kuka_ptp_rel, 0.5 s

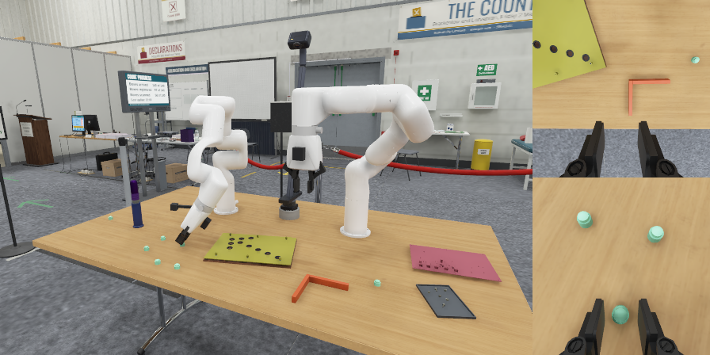R joints 34 17 -9 134 -49 45 135, 478 -248 41, 19 -54 -82, -94 -34 0, 34. L joints 102 -43 -66 112 -39 89 -136, 480 245 304, 0 0 -100, 0 100 0, 34. Camera 1371 569 547, -87 -44 -23, -45 89 -1

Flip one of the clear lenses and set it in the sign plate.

R: PTP_REL {A1 -0.25, A2 1.49, A3 -0.40, A4 -0.22, A5 -0.95, A6 -1.25, A7 0.87}
